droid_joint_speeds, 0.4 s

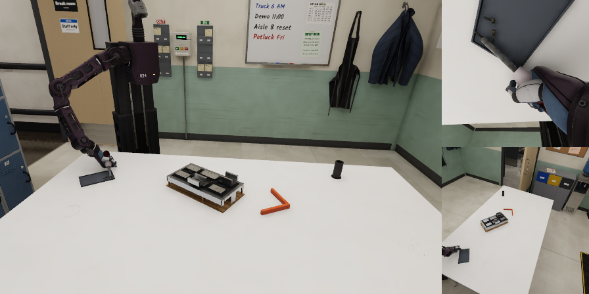R joints 11 69 -73 79 152 -35 55, 282 -287 31, 32 93 -19, -14 -15 -98, 0, tips 30 53 86, 16 29 60, 5 28 60, -7 24 56, -18 24 55. Torso joints 774. Base. Camera 1539 -703 671, -68 61 -41, 66 75 2

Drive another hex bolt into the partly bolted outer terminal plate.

[-0.08, -0.03, 0.10, -0.09, 0.14, -0.12, -0.15, 1.00, 0.000, 0.000, 0.000, 0.000, 0.000, 0.000, 0.000, 0.000, 0.000, 0.002, 0.000, 0.004, 0.000, -0.002, -0.005, 0.000, 0.000, 0.000, 0.000]
